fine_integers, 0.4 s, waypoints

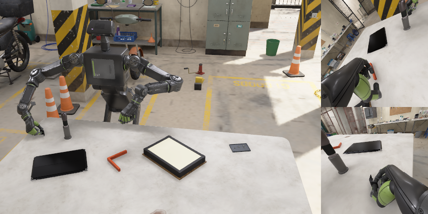R 435 -341 12, -16 67 -73, 97 22 0, 0, tips 18 41 105, 19 54 107, 7 45 63, -10 43 56, -21 41 51. L 433 259 152, 0 0 -100, -77 64 0, 17, tips 17 -24 107, 17 -69 107, 6 -44 74, -10 -40 66, -21 -39 60. Base. Camera 2014 785 1147, -86 -17 -47, -19 98 -1
43459,-34144,1171,-15465,-19364,-6106,0,1795,4089,10528,1943,5384,10691,660,4523,6255,-1018,4292,5617,-2138,4150,5089,43288,25935,15224,-13238,28445,30,1743,1704,-2405,10667,1700,-6918,10746,614,-4379,7411,-966,-4032,6563,-2149,-3886,5955,0,0,0

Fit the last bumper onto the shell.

43469,-34097,891,-15449,-19406,-6088,57,1861,4386,10363,2001,4999,10465,662,4445,6324,-1065,4248,5571,-2081,4086,5152,43313,25952,15215,-13237,28438,24,1698,1687,-2438,10687,1692,-6855,10752,614,-4361,7367,-973,-4102,6490,-2146,-3905,5898,10,23,3
